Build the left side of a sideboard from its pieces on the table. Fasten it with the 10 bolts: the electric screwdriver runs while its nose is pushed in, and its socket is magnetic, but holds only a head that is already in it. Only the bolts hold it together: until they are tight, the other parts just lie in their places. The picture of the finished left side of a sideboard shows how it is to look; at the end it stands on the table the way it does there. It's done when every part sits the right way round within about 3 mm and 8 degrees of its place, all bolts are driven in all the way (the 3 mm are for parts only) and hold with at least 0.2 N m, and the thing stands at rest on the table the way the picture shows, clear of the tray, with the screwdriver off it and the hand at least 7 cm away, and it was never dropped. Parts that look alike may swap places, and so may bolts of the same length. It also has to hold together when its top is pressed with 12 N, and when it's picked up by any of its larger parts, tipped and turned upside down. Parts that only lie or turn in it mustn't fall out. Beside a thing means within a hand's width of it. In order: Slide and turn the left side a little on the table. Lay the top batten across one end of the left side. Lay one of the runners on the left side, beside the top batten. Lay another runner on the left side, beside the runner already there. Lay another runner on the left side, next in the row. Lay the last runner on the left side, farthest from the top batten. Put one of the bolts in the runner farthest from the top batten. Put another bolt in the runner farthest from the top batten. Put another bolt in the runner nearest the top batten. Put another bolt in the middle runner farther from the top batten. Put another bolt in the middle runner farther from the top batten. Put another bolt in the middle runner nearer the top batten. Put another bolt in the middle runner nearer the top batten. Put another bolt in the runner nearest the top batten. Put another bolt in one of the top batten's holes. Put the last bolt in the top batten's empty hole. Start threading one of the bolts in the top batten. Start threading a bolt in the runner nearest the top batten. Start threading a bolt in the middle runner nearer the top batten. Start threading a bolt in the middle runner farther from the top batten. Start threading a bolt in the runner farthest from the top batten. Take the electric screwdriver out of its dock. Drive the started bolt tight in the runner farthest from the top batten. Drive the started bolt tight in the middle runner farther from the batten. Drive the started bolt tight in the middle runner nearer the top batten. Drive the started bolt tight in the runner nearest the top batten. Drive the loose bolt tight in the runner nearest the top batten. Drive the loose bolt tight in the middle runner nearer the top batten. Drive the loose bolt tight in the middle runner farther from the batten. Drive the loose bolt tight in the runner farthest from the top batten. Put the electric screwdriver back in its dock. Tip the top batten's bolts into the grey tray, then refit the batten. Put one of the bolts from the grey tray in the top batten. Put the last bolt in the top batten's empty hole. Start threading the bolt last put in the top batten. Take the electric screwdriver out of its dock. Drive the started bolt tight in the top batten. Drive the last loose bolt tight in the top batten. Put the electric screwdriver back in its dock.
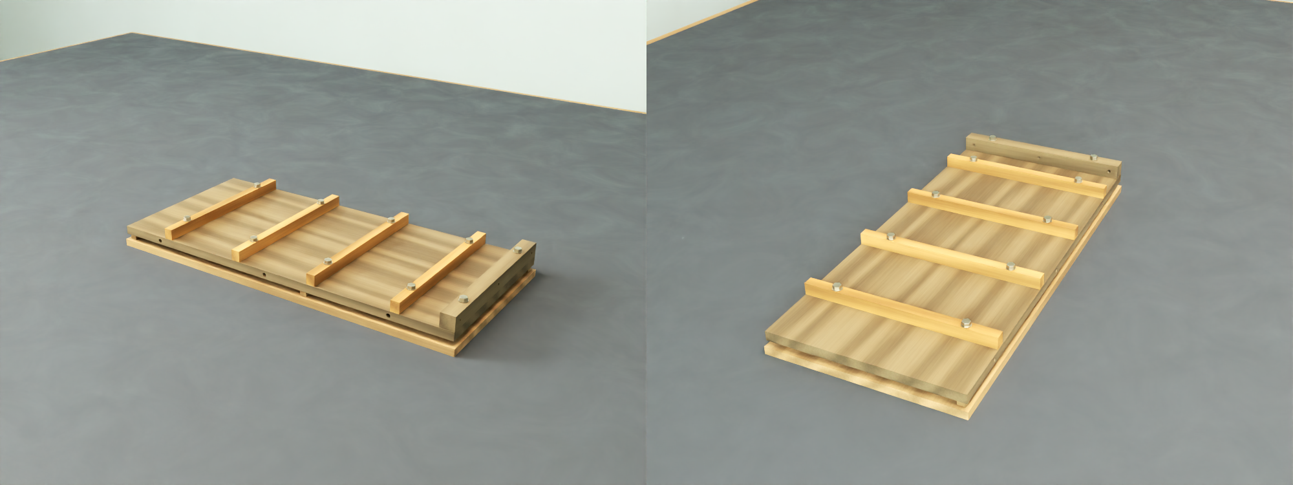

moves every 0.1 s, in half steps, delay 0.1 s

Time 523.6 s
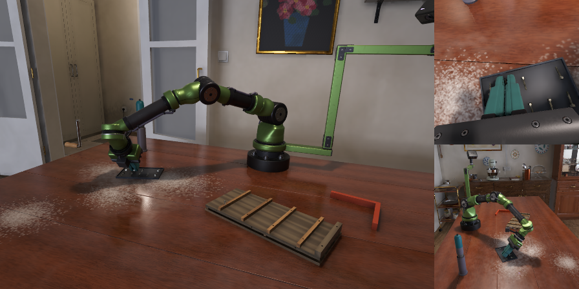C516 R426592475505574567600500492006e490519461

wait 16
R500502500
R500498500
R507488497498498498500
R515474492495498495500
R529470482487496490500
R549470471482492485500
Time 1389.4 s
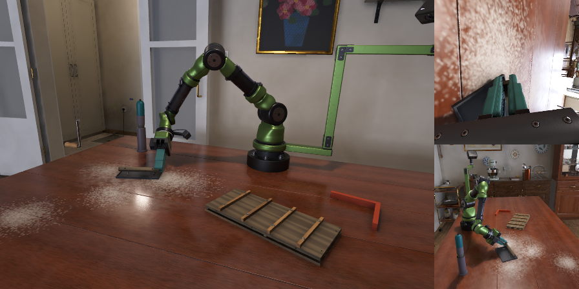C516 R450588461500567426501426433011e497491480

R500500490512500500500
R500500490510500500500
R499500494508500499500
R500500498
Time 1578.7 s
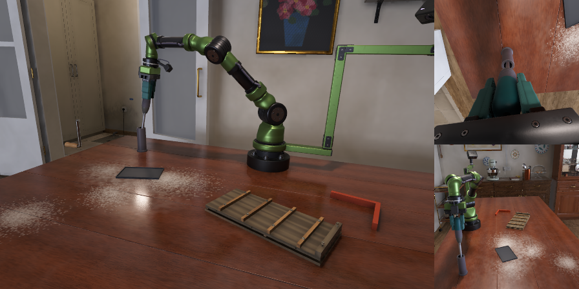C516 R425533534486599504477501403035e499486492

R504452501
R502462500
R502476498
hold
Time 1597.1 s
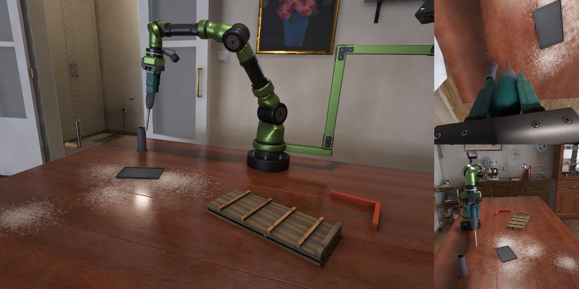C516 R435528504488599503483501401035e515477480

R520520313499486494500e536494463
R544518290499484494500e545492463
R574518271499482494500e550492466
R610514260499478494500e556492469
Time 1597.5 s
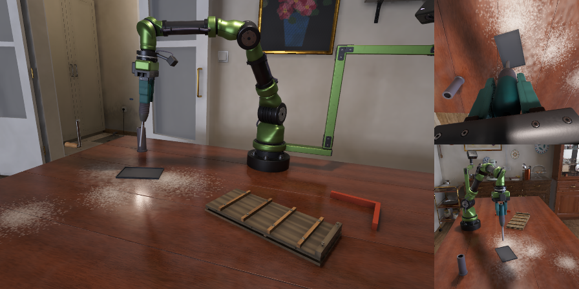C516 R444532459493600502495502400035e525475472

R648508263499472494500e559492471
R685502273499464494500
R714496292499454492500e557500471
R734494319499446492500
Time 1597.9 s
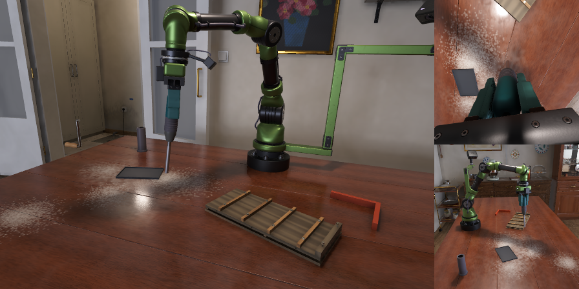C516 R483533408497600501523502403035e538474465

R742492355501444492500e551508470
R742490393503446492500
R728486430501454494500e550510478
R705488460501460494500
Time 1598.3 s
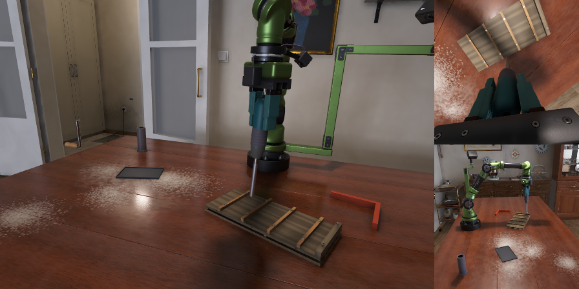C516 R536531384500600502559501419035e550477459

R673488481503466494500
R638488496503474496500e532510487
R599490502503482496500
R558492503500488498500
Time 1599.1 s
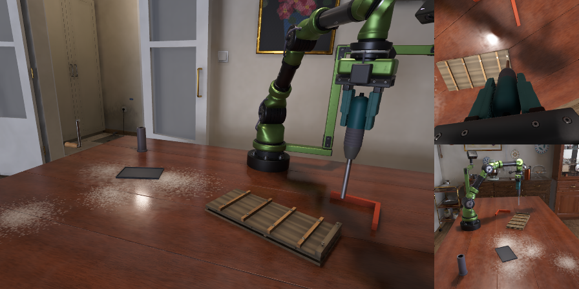C516 R571529382503600504576501435035e559479456

hold
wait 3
R500500500
R500510500
R502522498
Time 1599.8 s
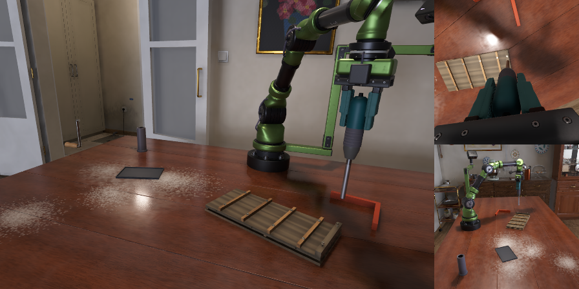C516 R571530382503600504576500435035e559479456

R500534498
R498542500
R498536500
R500520500
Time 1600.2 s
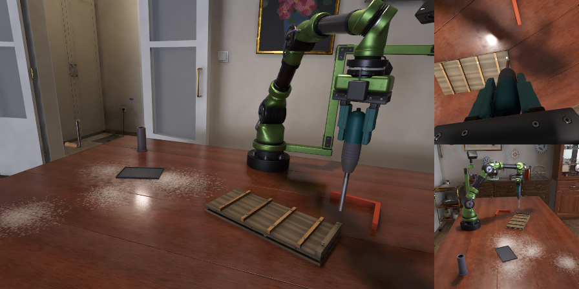C516 R571539381503600504576500435035e559479456

R500508500
hold
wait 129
R500500502
R500504502
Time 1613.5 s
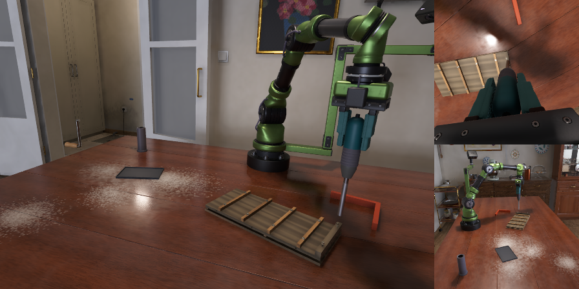C516 R571540382503600504576500435035e559479456

R499510504
R501516506
R501516506
R499512504
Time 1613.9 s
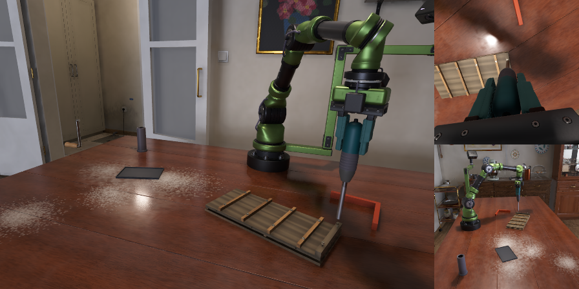C516 R571543383503600504576500435035e559478457

R500506502
hold
hold
hold
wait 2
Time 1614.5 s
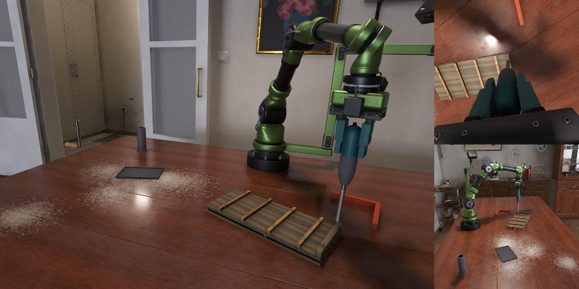C516 R571544383503600504576500435035e559478457

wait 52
R500502500
R500504500
R500504500
R500502500
R500504500
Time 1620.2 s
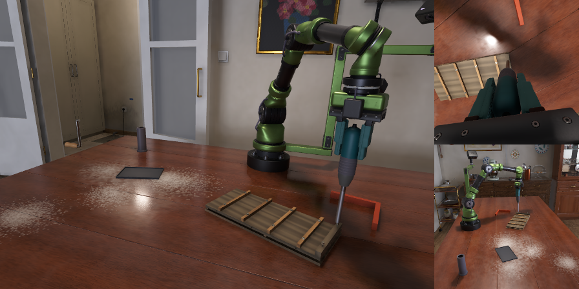C516 R571545383503600504576500435035e559478457

R500504500
R500506500
hold
R500508500
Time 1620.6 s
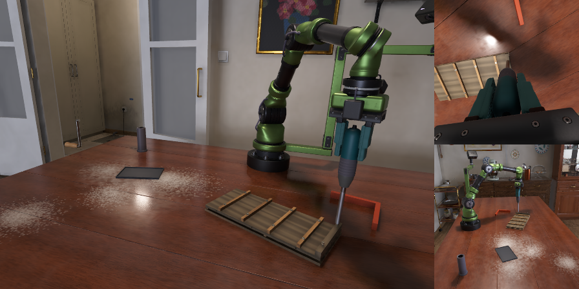C516 R571546383503600504576500435035e559478457

R500510500
hold
R500508502
hold
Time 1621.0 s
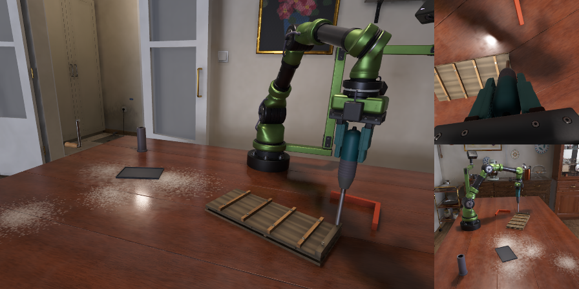C516 R571547383503600504576500435035e559478457

hold
hold
hold
hold
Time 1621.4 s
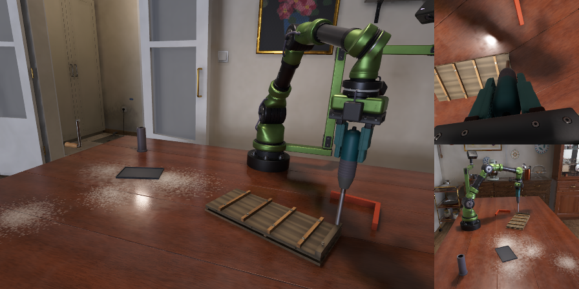C516 R571547383503600504576500435035e559478457

hold
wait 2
R500508500
R498510500
R498510498
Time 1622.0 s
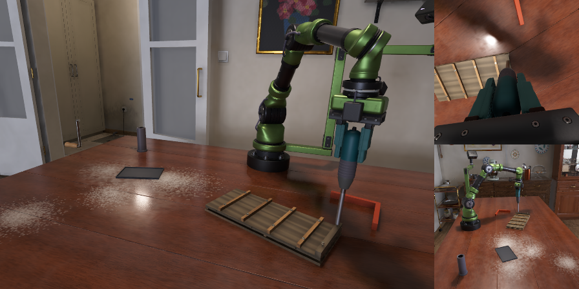C516 R571547383503600504576500435035e559478457

R498512498
hold
hold
R498510500
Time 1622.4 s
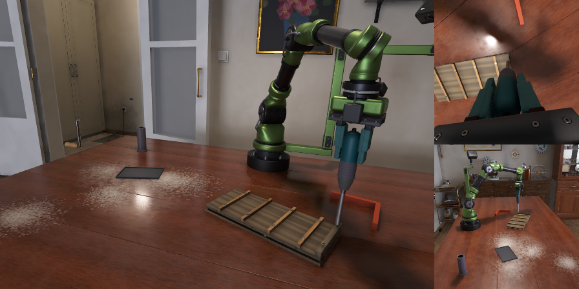C516 R571547383503600505576500435035e559479456

R498512500
hold
hold
hold
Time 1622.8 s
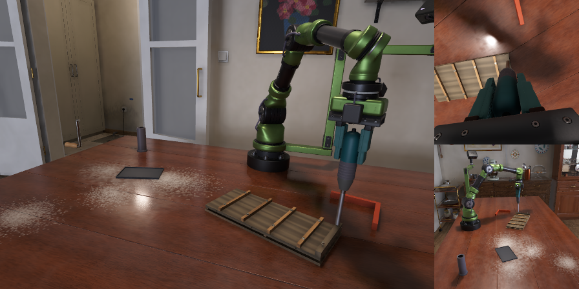C516 R571548383503600504576500435035e559479456

R500512500
hold
hold
hold
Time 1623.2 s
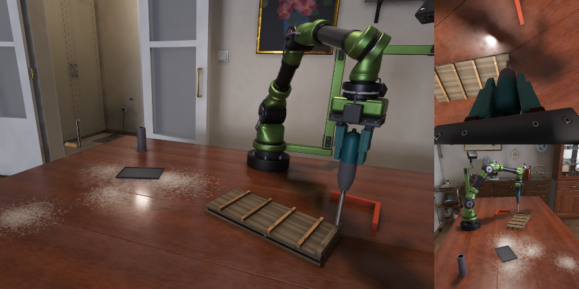C516 R571548383503600504576500435035e559479456

R498512500
hold
hold
hold
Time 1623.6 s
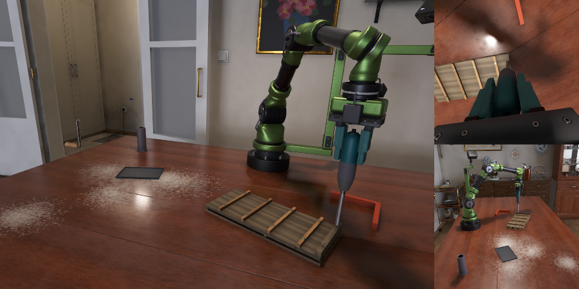C516 R571548383503600504576500435035e559479456

R500514500
hold
hold
R498514500
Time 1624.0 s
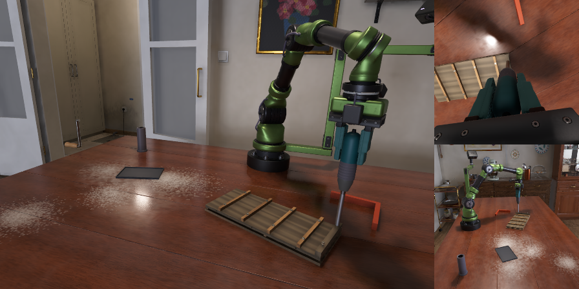C516 R571548383503600504576500435035e559479456

hold
hold
hold
hold
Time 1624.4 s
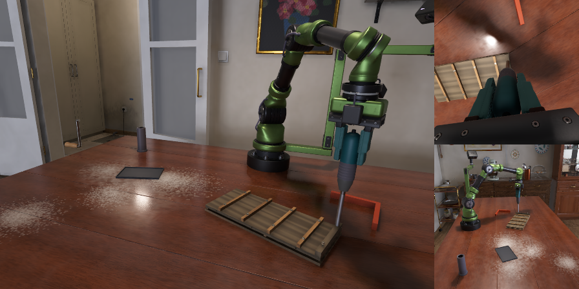C516 R571548383503600504576500435035e559479456

R500514500
hold
hold
R498514500
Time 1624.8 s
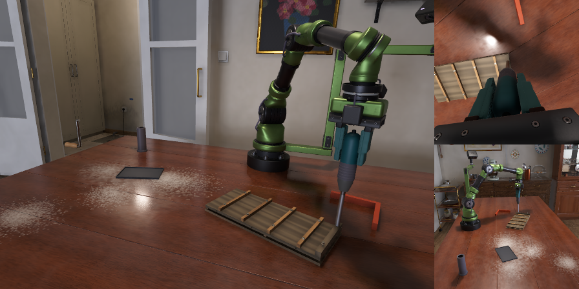C516 R571548383503600504576500435035e559479456

hold
hold
hold
hold
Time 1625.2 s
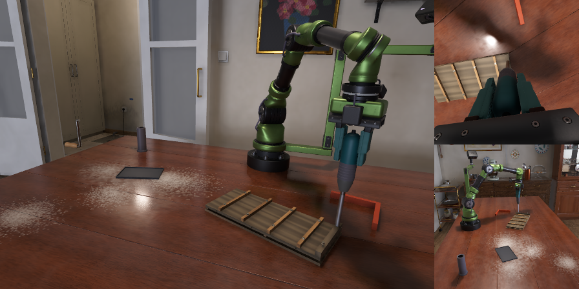C516 R571548383503600504576500435035e559479456

hold
hold
hold
R500514500
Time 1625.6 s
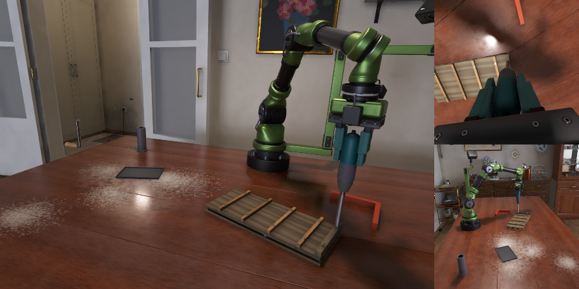C516 R571548383503600504576500435035e559479456

hold
hold
hold
hold
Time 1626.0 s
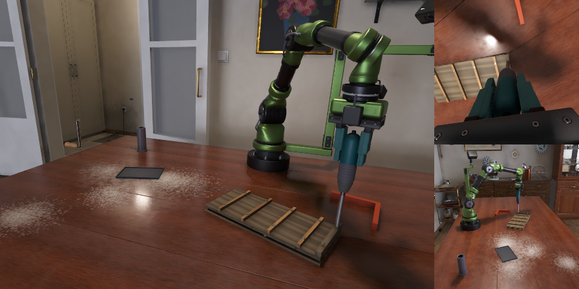C516 R571549383503600504576500435035e559479456

hold
R498514500
hold
hold
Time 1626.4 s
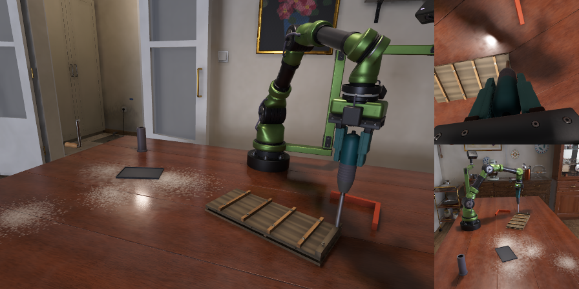C516 R571549383503600504576500435035e559479456

hold
hold
hold
hold
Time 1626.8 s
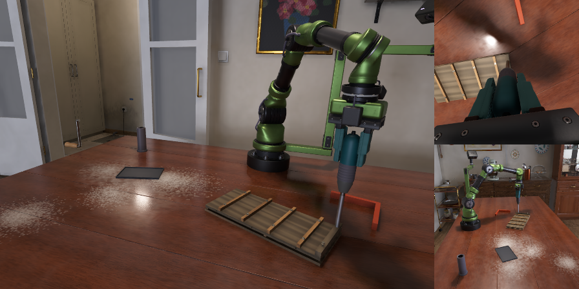C516 R571549382503600504577500436034e559479456

hold
hold
hold
hold
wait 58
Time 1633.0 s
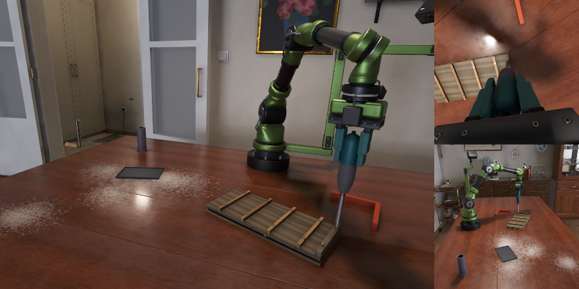C516 R571549382503600504576500435034e559479456

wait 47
R500510502
R500502502500500500500
R497496506498500498500
R488498510493500491500
R481502517488502486500
R476504520486502484500
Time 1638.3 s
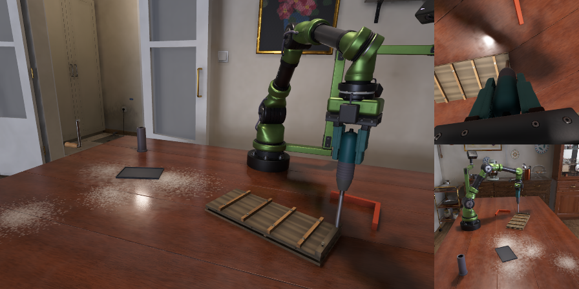C516 R570548384507600501576496435034e557477459

R476506522484500483500
R474506524485500481500
R476506522487500482500
R481508519490500486500
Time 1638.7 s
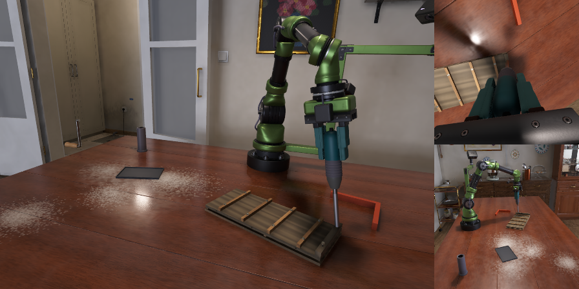C516 R564549389523597487573474437034e551470472

R485506516492500489500
R488504510
R495502505501500496500
R497496504
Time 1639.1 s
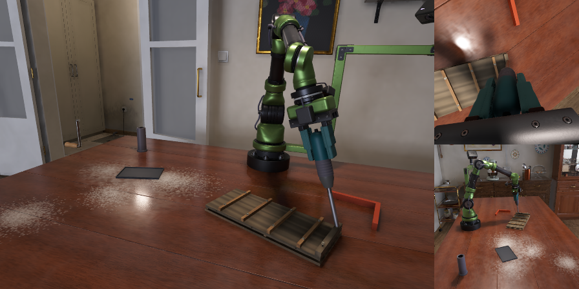C516 R561550392530594481571465439034e549468475

R498488502
R498484500
R495482491502500502500
R492480474505500509500
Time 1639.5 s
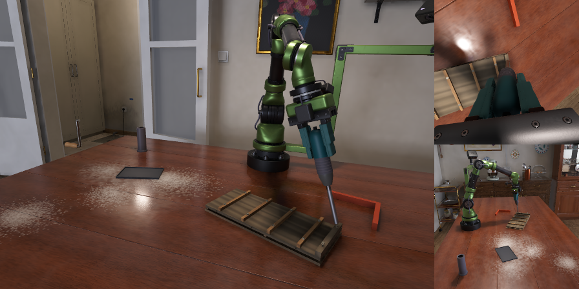C516 R560548392530594482571466438034e549468475

R491480456510500514500
R490482440515500519500
R489484429517498521500
R492486426517498521500
